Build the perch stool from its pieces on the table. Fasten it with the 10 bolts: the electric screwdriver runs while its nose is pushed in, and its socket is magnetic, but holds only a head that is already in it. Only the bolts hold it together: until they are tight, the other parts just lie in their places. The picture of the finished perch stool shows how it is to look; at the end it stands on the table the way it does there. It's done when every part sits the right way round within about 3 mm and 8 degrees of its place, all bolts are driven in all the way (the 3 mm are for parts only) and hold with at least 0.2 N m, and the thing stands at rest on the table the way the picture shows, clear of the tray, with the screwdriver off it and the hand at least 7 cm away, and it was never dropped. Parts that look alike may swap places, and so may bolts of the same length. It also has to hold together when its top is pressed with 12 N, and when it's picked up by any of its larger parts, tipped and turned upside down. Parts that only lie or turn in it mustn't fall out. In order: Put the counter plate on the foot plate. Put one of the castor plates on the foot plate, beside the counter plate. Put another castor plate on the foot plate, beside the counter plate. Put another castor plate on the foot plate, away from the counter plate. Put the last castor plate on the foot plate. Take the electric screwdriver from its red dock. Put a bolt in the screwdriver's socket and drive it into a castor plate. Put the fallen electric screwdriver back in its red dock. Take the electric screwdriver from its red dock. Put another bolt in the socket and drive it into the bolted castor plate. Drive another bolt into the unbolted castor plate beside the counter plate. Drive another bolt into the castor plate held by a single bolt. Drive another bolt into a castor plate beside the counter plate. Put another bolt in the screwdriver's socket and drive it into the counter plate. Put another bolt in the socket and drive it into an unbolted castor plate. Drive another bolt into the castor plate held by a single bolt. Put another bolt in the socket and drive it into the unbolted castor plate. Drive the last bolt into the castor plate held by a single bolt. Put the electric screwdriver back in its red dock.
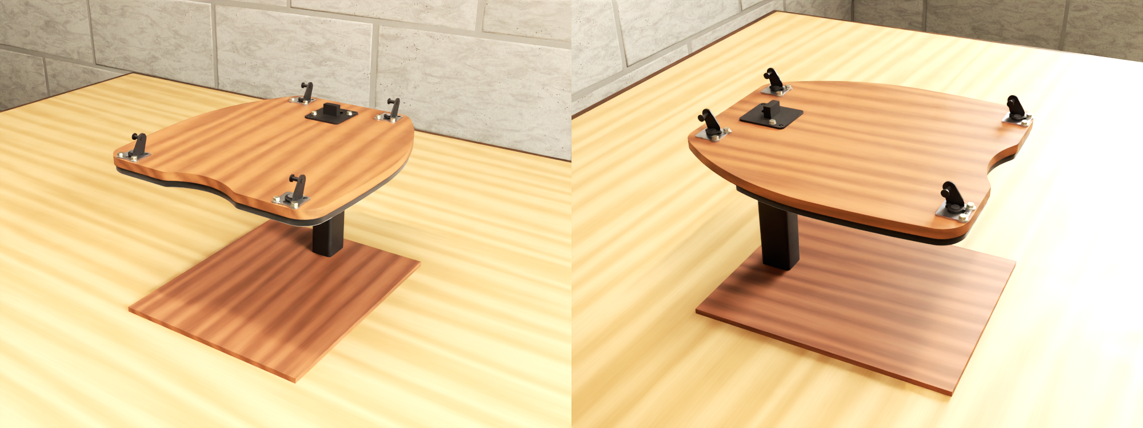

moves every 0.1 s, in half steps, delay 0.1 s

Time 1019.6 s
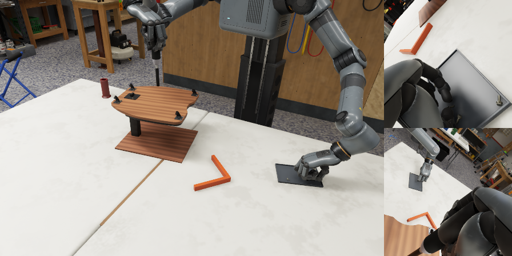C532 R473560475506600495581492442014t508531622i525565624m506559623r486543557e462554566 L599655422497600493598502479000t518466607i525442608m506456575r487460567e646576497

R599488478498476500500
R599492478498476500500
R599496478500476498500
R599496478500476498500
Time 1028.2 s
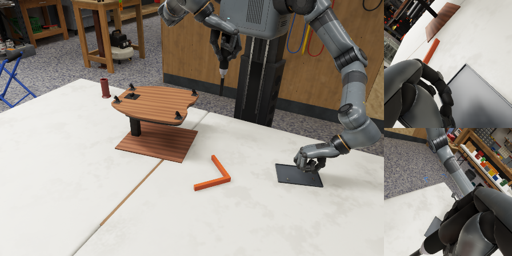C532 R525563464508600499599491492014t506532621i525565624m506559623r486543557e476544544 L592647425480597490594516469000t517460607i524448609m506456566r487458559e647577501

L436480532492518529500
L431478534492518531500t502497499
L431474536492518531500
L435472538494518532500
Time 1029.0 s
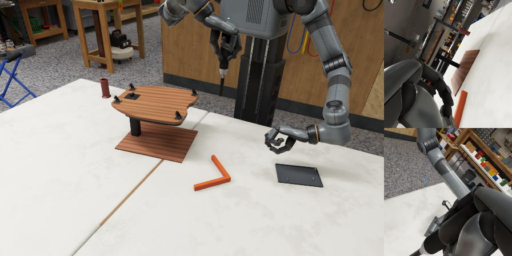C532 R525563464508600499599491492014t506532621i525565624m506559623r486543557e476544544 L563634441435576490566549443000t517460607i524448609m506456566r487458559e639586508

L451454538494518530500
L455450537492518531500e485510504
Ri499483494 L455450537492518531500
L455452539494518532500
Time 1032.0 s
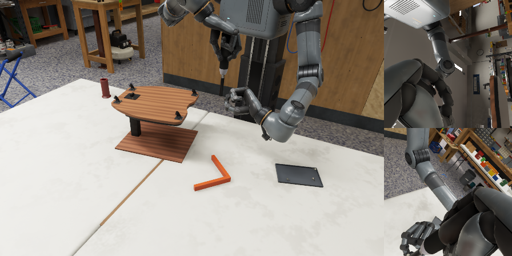C532 R525563464508600499599491492014t506532621i525565624m506560623r486543557e476544544 L526602465403509521488557419000t517459607i524448609m506456566r487458559e615594504

L486498500
L494496501
L498494502
L500494502
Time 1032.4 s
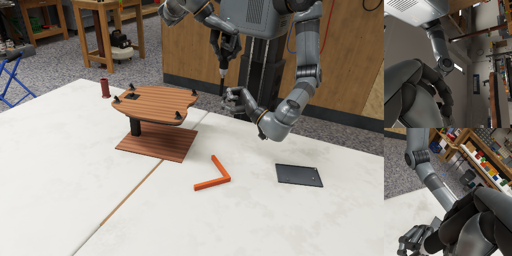C532 R525563464508600499599491492014t506532621i525565624m506560623r486543557e476544544 L524601465403509521488557419000t517459607i524448609m506456566r487458559e614594504

L500496502e506498497
L500496502
hold
hold
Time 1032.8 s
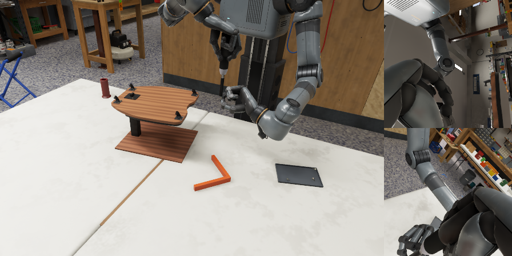C532 R525563464508600499599491492014t506532621i525565624m506560623r486543557e476544544 L524601465403509521488557419000t517459607i524448609m506456566r487458559e615594503

hold
Rm500488494
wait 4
R502498500
R502500500
hold
hold
hold
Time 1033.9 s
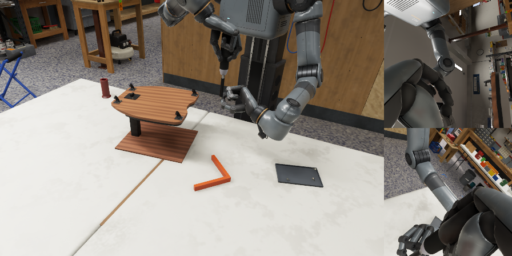C532 R525563464508600499599491492014t506532621i525565624m506560623r486543557e477544544 L524601465403509521488557419000t517459607i524448609m506456566r487458559e615594503

hold
R500500500
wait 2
R502498502
hold
R500500500
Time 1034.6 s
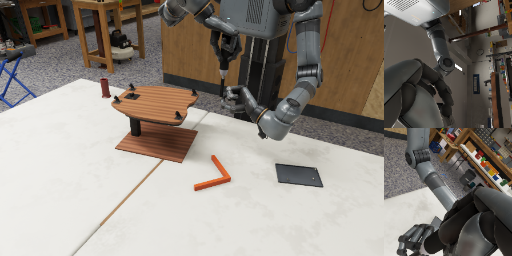C532 R525564464508600499599491492014t506532621i525565624m506560623r486543557e477545544 L524601465403509521488557419000t517459607i524448609m506456566r487458559e615594503

R500500500i499482493
hold
hold
hold
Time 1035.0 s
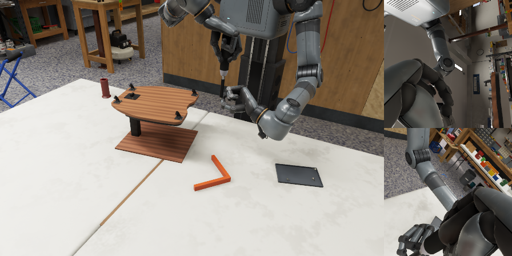C532 R525564463508600499599491492014t506532621i525565624m506559623r486543557e477545544 L524601465403509521488557419000t517459607i524448609m506456566r487458559e615594503

R502498500
R502500500
hold
hold
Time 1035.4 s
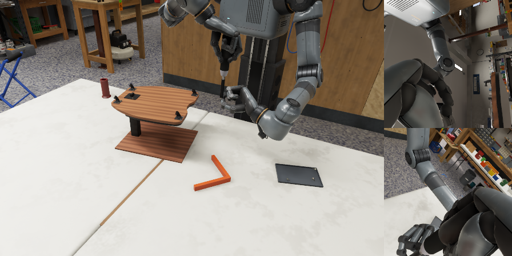C532 R525564463508600499599491492014t506532621i525565624m506559623r486543557e477545544 L524601465403509521488557419000t517460607i524448609m506456566r487458559e615594503

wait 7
Rt511530487
R500500500
hold
hold
hold
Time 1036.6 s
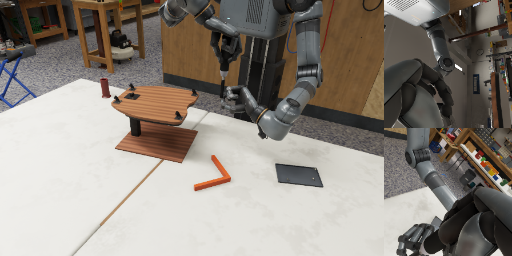C532 R525564463508600499599492492014t506532621i525565624m506559623r486543557e477545544 L524601465403509521488557419000t517460607i524449609m506456566r487458559e615594503

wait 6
Re537542493
R502498500
R506500499
hold
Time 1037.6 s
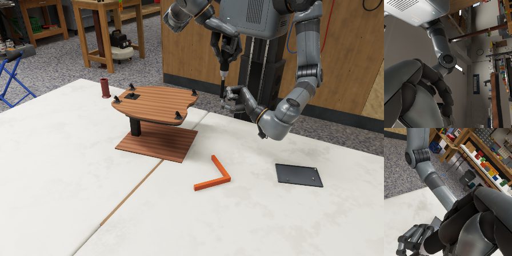C532 R526564463508600499599491492013t506532621i525565624m506559623r486543557e482550543 L524601465403509521488557419000t518460607i524448609m506456566r487458559e615594503

R500498504i499483494
R495498505
R493498507
hold
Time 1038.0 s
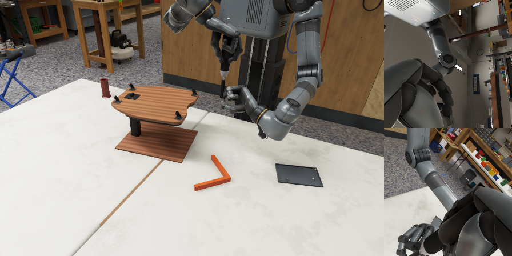C532 R525564464508600499599492492014t506532621i525565624m506559623r486543557e481550544 L524601465403509521488557419000t518460607i524448609m506456566r487458559e615594503

R502498500
R506500497
R509500495
R506498497
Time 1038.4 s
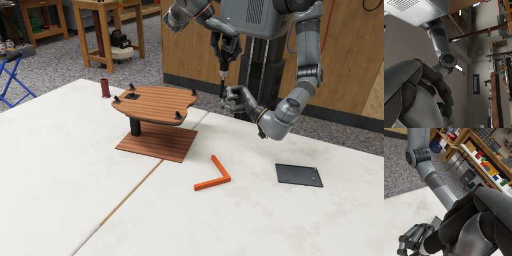C532 R525565463508600499599492492013t506532621i525565624m506559623r486543557e482550543 L524601465403509521488557419000t518460607i524448609m506456566r487458559e615594503

R500498502
R493498505
R491498507
R494500503
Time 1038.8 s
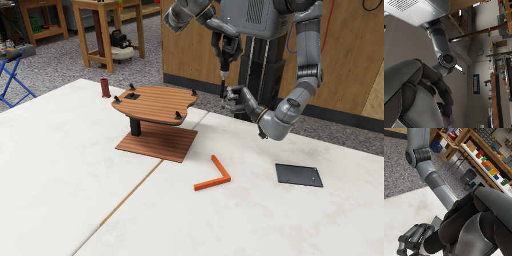C532 R525564463508600499599492492013t506532621i525565624m506559623r486543557e481550543 L524601465403509521488557419000t518460607i524448609m506456566r487458559e615594503

R500500498
R507498495
R509498495
R506498497
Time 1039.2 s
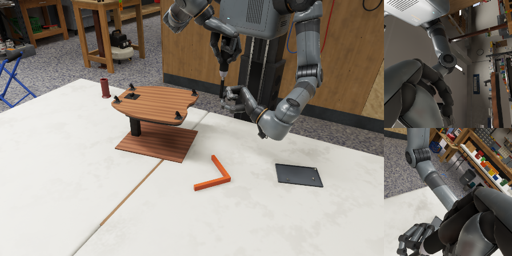C532 R525565463508600499599492492013t507532621i525565624m506559623r486543557e482550543 L524601465403509521488557419000t518460608i524448609m506456566r487458559e615594503

R498498502
R493498505
R493500505t510530488
R498500504
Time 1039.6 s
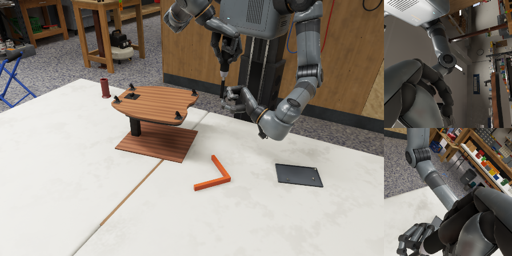C532 R525565463508600499599492492013t507532621i525565624m506559623r486543557e482550543 L524601465403509521488557419000t518460608i524448609m506456566r487458559e615594503

R502500502 L500498500
R504500500500508500500
R502498500500522500500
R500498502500532500500m500489495
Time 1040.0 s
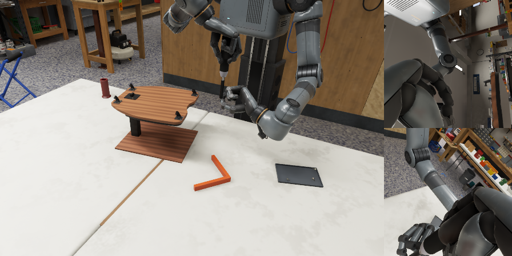C532 R525565463508600498599492487013t506532621i525565624m506559623r486543557e481552545 L524601465403509521488557419000t518460608i524448609m506456566r487458559e615594503

R500500502500536500500
R500500502500536500500
R500498502500536500500 Lt501496498
R500498502500536500500
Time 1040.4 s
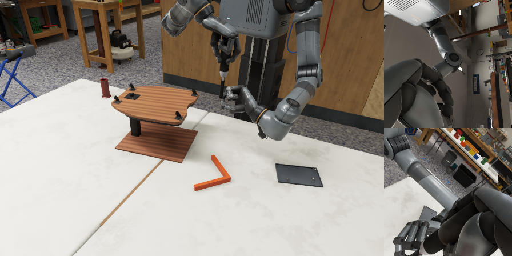C532 R525565463507600496592492461013t506532621i525565624m506559623r486543557e478557550 L523601465403509521488557419000t518460608i524448609m506456566r487458559e615594503

R500498502500536498500m500489494
R500500502500536498500
R500500502500536500500
R500498502500534500500
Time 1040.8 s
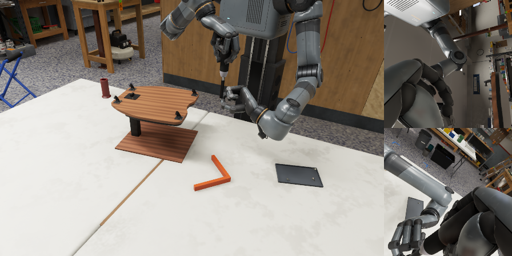C532 R525565463506600494577492437013t506532621i525564624m506559623r486543557e476561554 L523601465403509521488557419000t518460608i524448609m506456566r487458559e615594503

R500498502500534500500
R500498502500536500500
R500498502500536500500
R500500502500536498500
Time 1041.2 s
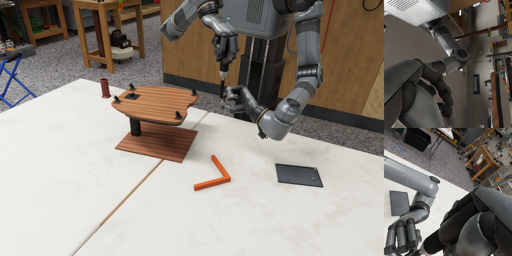C532 R524565463503600493557492418013t506532621i525564624m506559623r486543557e476564556 L523601465403509521488557419000t518460608i524448609m506456566r487458559e615594503

R500500502500536498500
R501498504500536500500
R502498502500536500500
R502498502500536500500
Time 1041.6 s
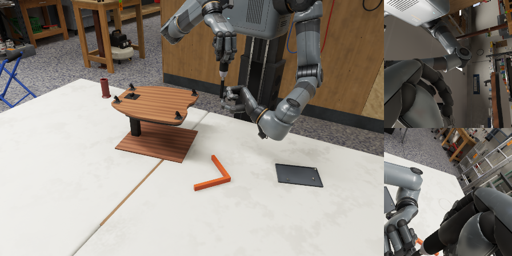C532 R524565463501600492532492406013t506532621i525564624m506559623r486543557e478566557 L523601465403509521488557419000t518460607i524448609m506456566r487458559e615594503

R502498502500536500500
R502500502500536500500
R502500502500536498500
R502498502500534498500 Li500503498
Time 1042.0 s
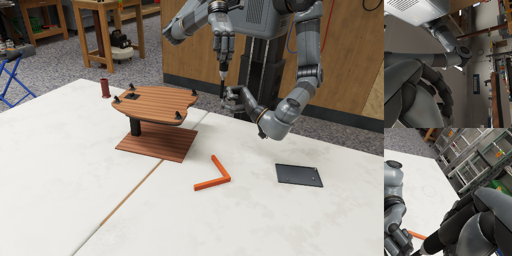C532 R523565463499600491504492400013t506532621i525564624m506559623r486543557e480567556 L524601465403509521488557419000t518460607i524448609m506456566r487458559e615594503

R502498502500534500500
R502498502500536500500
R502498502500536500500
R502498500500528500500
